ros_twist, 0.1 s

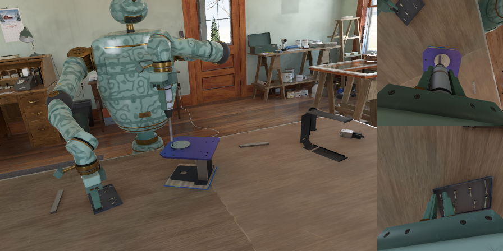R 605 -233 31, 0 0 -100, -97 -23 0, 15. L 497 57 291, 0 0 -100, -76 65 0, 36. Base. Camera 1406 -94 537, -91 22 -34, 27 96 -9

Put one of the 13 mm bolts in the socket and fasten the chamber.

right_twist: {linear: {x: 0.000, y: 0.000, z: 0.000}, angular: {x: 0.00, y: 0.00, z: 0.00}}
right_gripper: {position: 0.015}
left_twist: {linear: {x: 0.000, y: -0.001, z: -0.017}, angular: {x: 0.00, y: 0.00, z: 0.00}}
left_gripper: {position: 0.026}
cmd_vel: {linear: {x: 0.000, y: 0.000}, angular: {z: 0.00}}
